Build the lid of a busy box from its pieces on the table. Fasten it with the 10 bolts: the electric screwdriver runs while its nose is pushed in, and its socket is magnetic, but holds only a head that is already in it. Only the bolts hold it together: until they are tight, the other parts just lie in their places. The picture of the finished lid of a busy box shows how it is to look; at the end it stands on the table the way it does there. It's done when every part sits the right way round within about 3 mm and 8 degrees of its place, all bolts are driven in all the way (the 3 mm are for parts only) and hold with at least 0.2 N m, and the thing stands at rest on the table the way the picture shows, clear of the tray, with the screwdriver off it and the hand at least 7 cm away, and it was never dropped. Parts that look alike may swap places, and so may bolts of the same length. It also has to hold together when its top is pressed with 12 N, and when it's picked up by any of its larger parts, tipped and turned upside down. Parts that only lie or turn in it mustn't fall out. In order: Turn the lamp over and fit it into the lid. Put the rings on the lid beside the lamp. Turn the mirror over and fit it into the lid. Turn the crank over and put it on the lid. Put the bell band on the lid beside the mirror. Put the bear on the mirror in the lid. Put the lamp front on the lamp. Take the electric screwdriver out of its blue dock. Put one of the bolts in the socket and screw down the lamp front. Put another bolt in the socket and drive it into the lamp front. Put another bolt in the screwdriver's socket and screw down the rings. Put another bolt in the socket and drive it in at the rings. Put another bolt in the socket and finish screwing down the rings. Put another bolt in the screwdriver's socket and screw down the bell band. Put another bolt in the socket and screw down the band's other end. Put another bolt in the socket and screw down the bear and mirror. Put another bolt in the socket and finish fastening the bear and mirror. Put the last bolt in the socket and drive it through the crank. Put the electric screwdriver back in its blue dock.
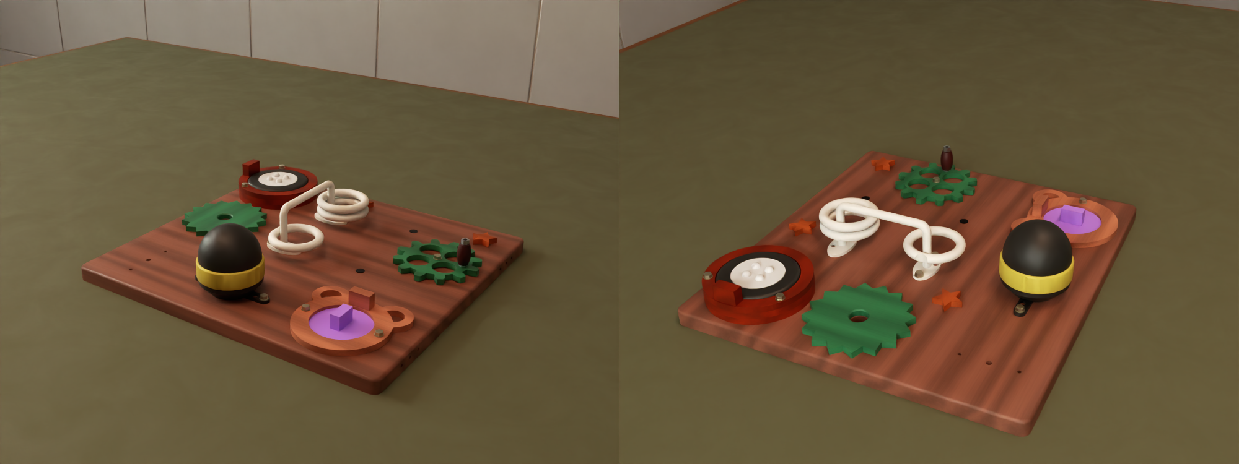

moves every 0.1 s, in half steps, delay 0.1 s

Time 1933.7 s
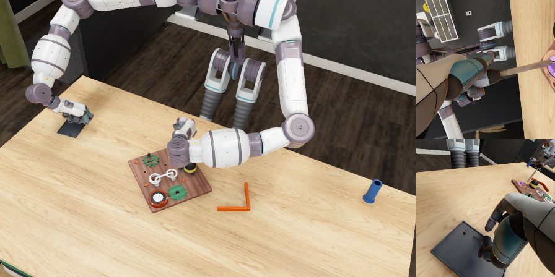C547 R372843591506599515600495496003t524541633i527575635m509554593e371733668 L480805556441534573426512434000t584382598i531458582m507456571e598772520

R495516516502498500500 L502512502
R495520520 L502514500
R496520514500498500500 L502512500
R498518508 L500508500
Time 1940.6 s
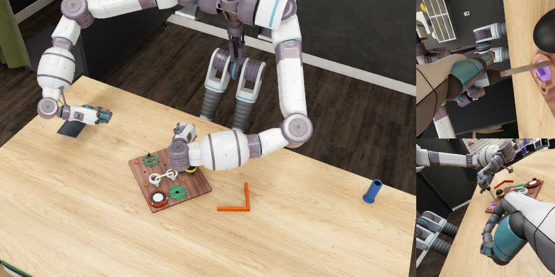C547 R411817581564543564572495431000t524549633i528566635m509554584e374739654 L481812557441536572426511434000t584382598i531458582m507456570e597774522

R563506482525522479500
R565508480525524479500
R565508482523524479500
R567510484523524479500
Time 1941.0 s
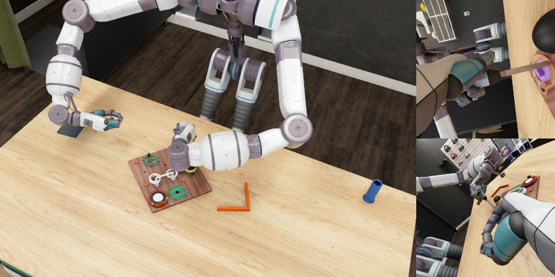C547 R425818577578521559560498420000t524549633i528566635m509554584e375744653 L480812556441536572426511434000t584382598i531458582m507456570e597774521

R563508484523522481500
R559508484523520483500 L500508500
R551506486519518485500
R540506489514516486500
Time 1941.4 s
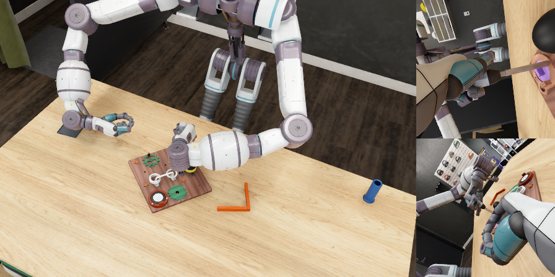C547 R437818574586504550550504413000t524549633i528566635m509554584e376748654 L480813557441536572426511434000t584382598i531458582m507456570e597774521

R526502491510512490500 L502506498
R516502495506508494500
R508502496
R504502500502502500500 L500506500
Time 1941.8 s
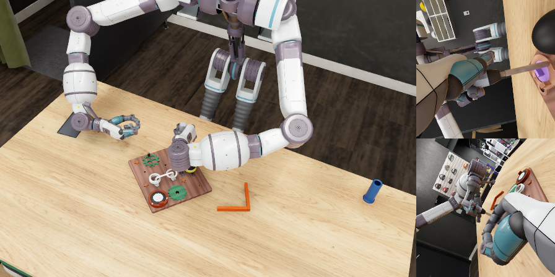C547 R444818571590493543543508410000t524549633i528566635m509554584e377751656 L481813557441536572426511434000t584382598i531458582m507456570e597774521

hold
hold
R498500498
hold
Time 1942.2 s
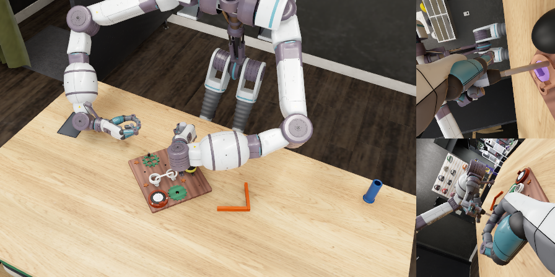C547 R444819572590493542543508410000t524549633i528566635m509554584e376751656 L481813557441536572426511434000t584382598i531458582m507456570e597774521

hold
hold
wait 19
L500500498
L498496500502500500500
